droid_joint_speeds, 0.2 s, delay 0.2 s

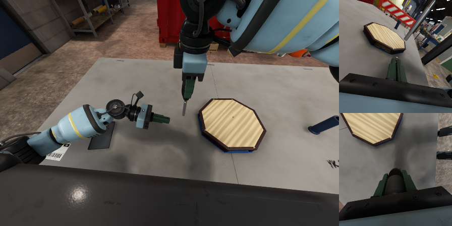R joints 130 17 -83 97 -77 100 -9, 457 -27 296, 0 -1 -100, -100 0 0, 36. L joints 67 45 -60 106 -60 40 -52, 454 41 113, 2 -96 -27, -95 -10 30, 2. Torso joints 400. Base. Head 5 54. Camera 189 7 535, 58 5 -81, 9 -100 0

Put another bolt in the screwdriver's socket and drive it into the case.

[-0.04, -0.09, -0.03, -0.09, -0.04, -0.04, -0.01, 1.00, -0.11, -0.20, 0.12, -0.18, 0.08, 0.09, -0.58, 1.00, 0.006, 0.000, 0.000, 0.00, 0.00, 0.00]
